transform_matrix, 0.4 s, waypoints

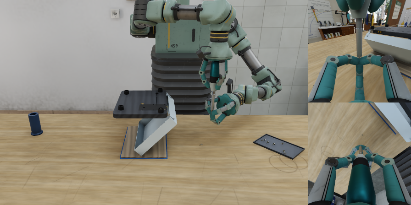R 537 90 234, 5 0 -100, -98 -19 -4, 22, tips 0 -19 146, 20 12 147, -13 8 146. L 546 80 125, 71 -71 -7, -60 -64 48, 0, tips 0 7 132, 6 -5 132, -7 -4 131. Base. Camera 1416 -90 515, -93 -4 -37, -4 100 -1
right matrix: 0.190 -0.981 0.046 0.537 -0.982 -0.191 -0.001 0.090 0.010 -0.045 -0.999 0.234; gripper: 0.022; thumb: 0.000 -0.019 0.146; index: 0.020 0.012 0.147; middle: -0.013 0.008 0.146
left matrix: 0.381 -0.597 0.706 0.546 0.298 -0.644 -0.705 0.080 0.876 0.478 -0.067 0.125; gripper: 0.000; thumb: 0.000 0.007 0.132; index: 0.006 -0.005 0.132; middle: -0.007 -0.004 0.131
base: 0.000 0.000 0.000

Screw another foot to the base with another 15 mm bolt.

right matrix: -0.342 -0.936 0.081 0.537 -0.940 0.342 -0.005 0.089 -0.023 -0.078 -0.997 0.233; gripper: 0.008; thumb: 0.000 0.007 0.130; index: -0.012 -0.009 0.123; middle: 0.015 -0.009 0.123
left matrix: 0.381 -0.598 0.705 0.546 0.298 -0.643 -0.706 0.080 0.875 0.479 -0.067 0.125; thumb: 0.000 0.005 0.131; index: 0.001 -0.001 0.128; middle: -0.004 -0.002 0.129
